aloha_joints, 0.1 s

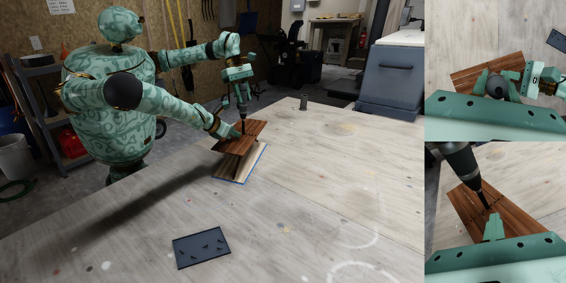R joints 118 25 -128 108 25 -24 -82, 574 3 145, 52 62 -59, 77 -64 1, 0. L joints 109 24 -81 90 115 -97 56, 594 46 278, 32 -26 -91, -64 -77 -1, 31. Torso joints 243. Base. Camera 782 -847 601, -30 82 -48, 95 31 -6
[1.909, 0.424, -1.411, 1.563, 2.000, -1.685, 0.973, 0.28, 2.062, 0.438, -2.241, 1.883, 0.434, -0.424, -1.431, 0.00, 0.243, 0.000, 0.000, 0.000]

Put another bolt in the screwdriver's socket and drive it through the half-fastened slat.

[1.903, 0.423, -1.412, 1.556, 2.005, -1.683, 0.969, 0.00, 2.044, 0.439, -2.236, 1.876, 0.422, -0.428, -1.431, 0.00, 0.243, 0.000, 0.000, 0.000]
